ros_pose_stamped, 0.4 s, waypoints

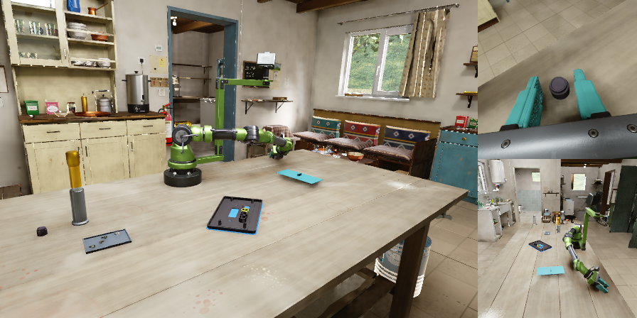R -79 665 22, -76 40 -50, 46 89 0, 42. Camera 1120 -569 438, -76 60 -25, 61 79 3
pose: {position: {x: -0.0790, y: 0.6652, z: 0.0223}, orientation: {x: -0.208, y: -0.842, z: -0.119, w: 0.484}}
gripper: {position: 0.0417}

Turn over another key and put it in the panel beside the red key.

pose: {position: {x: -0.0778, y: 0.6648, z: 0.0199}, orientation: {x: -0.208, y: -0.842, z: -0.119, w: 0.484}}
gripper: {position: 0.0017}
